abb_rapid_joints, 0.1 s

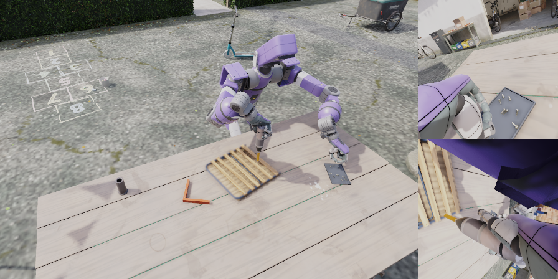R joints 107 46 -22 77 86 -102 -110, 621 -318 298, 76 2 -65, -32 88 -35, 0, tips 70 93 79, 21 44 90, 5 40 77, -13 44 51. L joints 112 25 -82 77 40 -79 96, 698 109 59, 14 -16 -98, -81 -59 -2, 0, tips 18 -41 106, 19 -54 107, 7 -44 67, -10 -42 60. Torso joints 302. Base. Camera 1320 -912 1063, -70 31 -64, 42 91 -1
T_ROB_R: MoveAbsJ [107.3,46.4,-21.9,77.3,85.6,-102.5,-109.6], vmax, fine, tool0;
T_ROB_R: g_MoveTo 0.0;
T_ROB_R: Set_thumb [69.9,93.1,79.0];
T_ROB_R: Set_index [21.2,44.1,90.2];
T_ROB_R: Set_middle [5.0,40.4,76.6];
T_ROB_R: Set_ring [-13.0,43.9,51.1];
T_ROB_L: MoveAbsJ [112.1,24.9,-82.1,77.4,39.9,-79.3,95.7], vmax, fine, tool0;
T_ROB_L: g_MoveTo 0.0;
T_ROB_L: Set_thumb [17.9,-40.9,105.6];
T_ROB_L: Set_index [18.9,-54.2,107.1];
T_ROB_L: Set_middle [6.9,-43.9,67.3];
T_ROB_L: Set_ring [-9.8,-41.9,59.8];
Set_torso [302.2];
Set_base [0.0,0.0,0.0];

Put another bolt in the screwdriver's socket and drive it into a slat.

T_ROB_R: MoveAbsJ [109.9,42.0,-23.6,69.9,90.9,-105.0,-118.0], vmax, fine, tool0;
T_ROB_R: Set_thumb [64.6,95.4,80.7];
T_ROB_R: Set_index [21.3,41.7,83.8];
T_ROB_R: Set_middle [4.7,41.5,70.3];
T_ROB_R: Set_ring [-12.7,46.0,48.3];
T_ROB_L: MoveAbsJ [116.2,23.2,-84.3,79.3,42.4,-82.6,84.0], vmax, fine, tool0;
T_ROB_L: g_MoveTo 0.5;
T_ROB_L: Set_thumb [17.2,-41.5,105.4];
T_ROB_L: Set_index [19.0,-53.1,106.4];
T_ROB_L: Set_middle [6.9,-43.9,67.5];
T_ROB_L: Set_ring [-9.9,-41.8,59.3];
Set_torso [300.3];
